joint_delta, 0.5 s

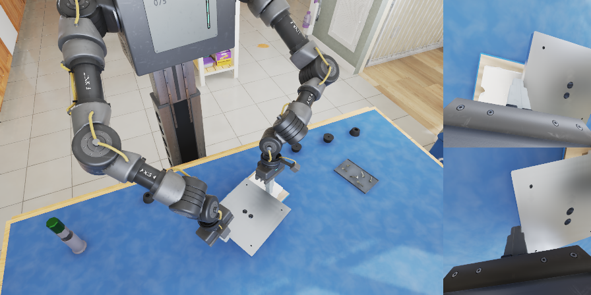R joints 65 18 -98 64 -50 -9 -69, 587 -122 88, 13 25 -96, -36 91 19, 0. L joints 52 21 -83 85 -61 -42 -23, 509 105 84, 26 -11 -96, 29 -94 18, 0. Torso joints 896. Base. Camera 900 -280 929, -59 30 -75, 48 88 -2

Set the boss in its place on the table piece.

R493497511525505504513501 L495515505531526502492501
